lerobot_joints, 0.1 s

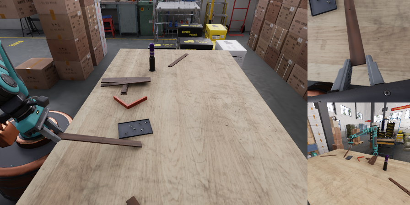R joints 60 0 111 29 58 104, 453 -497 113, 47 2 -88, 5 -100 0, 28. Base. Camera 731 -994 572, 10 81 -58, 99 -13 -1
{"j1.pos": 59.9, "j2.pos": 0.5, "j3.pos": 111.3, "j4.pos": 29.0, "j5.pos": 58.3, "j6.pos": 103.8, "grip.pos": 26, "forward.pos": 0.0, "left.pos": 0.0, "turn_left.pos": 0.0}

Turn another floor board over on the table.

{"j1.pos": 54.5, "j2.pos": 4.8, "j3.pos": 110.4, "j4.pos": 6.0, "j5.pos": 61.3, "j6.pos": 119.8, "grip.pos": 24, "forward.pos": 0.0, "left.pos": 0.0, "turn_left.pos": 0.0}
